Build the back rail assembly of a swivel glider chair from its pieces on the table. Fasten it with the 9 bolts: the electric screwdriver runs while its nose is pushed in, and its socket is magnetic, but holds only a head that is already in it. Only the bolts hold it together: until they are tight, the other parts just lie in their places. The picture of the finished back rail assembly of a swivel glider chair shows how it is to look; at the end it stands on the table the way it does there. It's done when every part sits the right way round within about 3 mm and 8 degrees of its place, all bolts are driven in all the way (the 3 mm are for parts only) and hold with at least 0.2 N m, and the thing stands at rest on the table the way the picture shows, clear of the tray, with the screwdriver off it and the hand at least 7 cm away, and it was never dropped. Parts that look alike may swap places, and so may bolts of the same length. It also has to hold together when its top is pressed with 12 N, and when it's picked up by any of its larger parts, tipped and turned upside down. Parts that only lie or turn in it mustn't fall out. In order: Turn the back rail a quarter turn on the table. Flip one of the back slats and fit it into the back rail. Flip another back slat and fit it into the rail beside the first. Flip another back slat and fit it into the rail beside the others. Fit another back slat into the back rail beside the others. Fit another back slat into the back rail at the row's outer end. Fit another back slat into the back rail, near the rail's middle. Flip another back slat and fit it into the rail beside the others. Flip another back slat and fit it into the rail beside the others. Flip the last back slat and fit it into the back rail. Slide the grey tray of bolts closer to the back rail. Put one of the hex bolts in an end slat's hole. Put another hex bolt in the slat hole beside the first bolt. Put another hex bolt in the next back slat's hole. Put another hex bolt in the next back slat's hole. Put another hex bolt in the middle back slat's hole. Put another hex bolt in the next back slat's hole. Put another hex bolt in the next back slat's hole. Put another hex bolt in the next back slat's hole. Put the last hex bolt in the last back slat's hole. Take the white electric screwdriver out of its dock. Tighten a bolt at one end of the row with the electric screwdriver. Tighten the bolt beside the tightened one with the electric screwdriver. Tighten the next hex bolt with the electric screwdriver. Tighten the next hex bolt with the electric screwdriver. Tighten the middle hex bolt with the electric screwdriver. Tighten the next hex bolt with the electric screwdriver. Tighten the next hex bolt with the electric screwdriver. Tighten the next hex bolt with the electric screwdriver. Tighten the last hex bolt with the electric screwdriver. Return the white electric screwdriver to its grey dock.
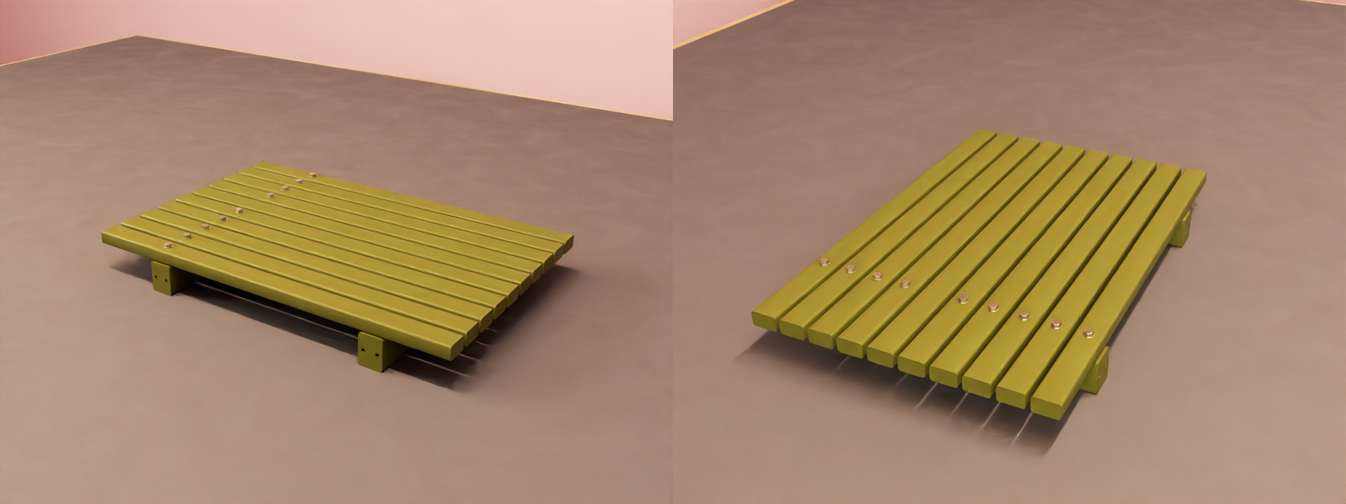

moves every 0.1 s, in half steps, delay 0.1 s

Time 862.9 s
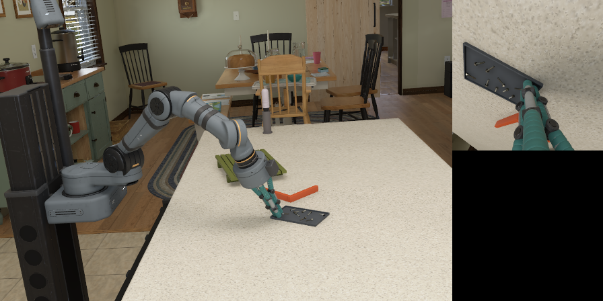C516 R522658615535591523428541445003e450571630

R388526467495474515500
R391524464497474512500
R390522462498474510500
R397522463498478510500
R409520465499480507500
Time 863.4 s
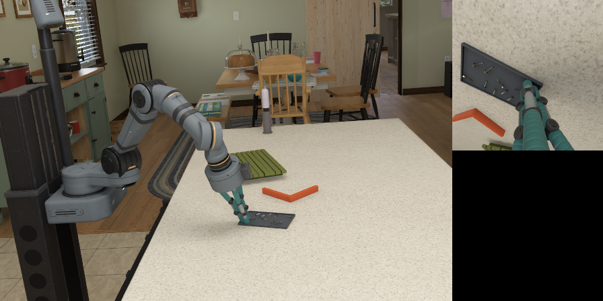C516 R498658609525593527441537429003e439565625

R427520470499484507500
R444520476499488507500
R461518484497492508500
hold
R481518491499498507500
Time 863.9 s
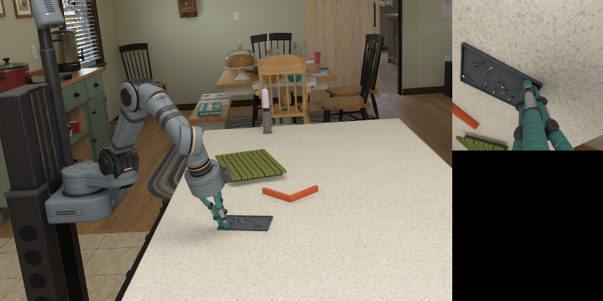C516 R487658605522593529448536423003e435563622

hold
hold
Re507508501
R489510494499498503500
R499498498498500501500
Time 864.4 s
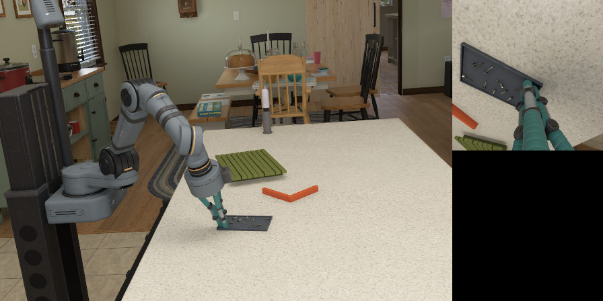C516 R487658605522593530448537423003e436564623

R502484499500500500500
R502472499500500500509
R501466502
R500464500
R497466499
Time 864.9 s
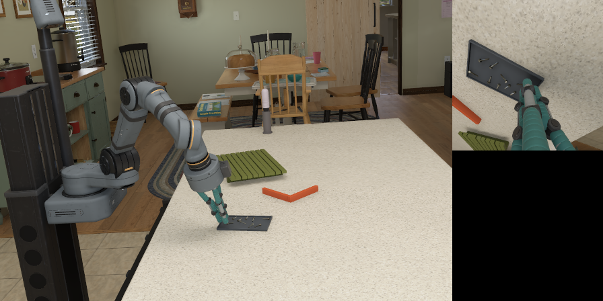C516 R487652605522593529448537423012e434562624

R496474500
R498486501
hold
R500500500
hold
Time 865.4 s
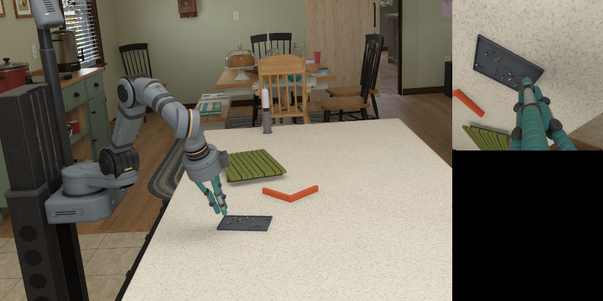C516 R487647605522593529448537423012e433561625

hold
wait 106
R500494500
R500482500e500482500
R500468500e502464499
R500456500e502452499
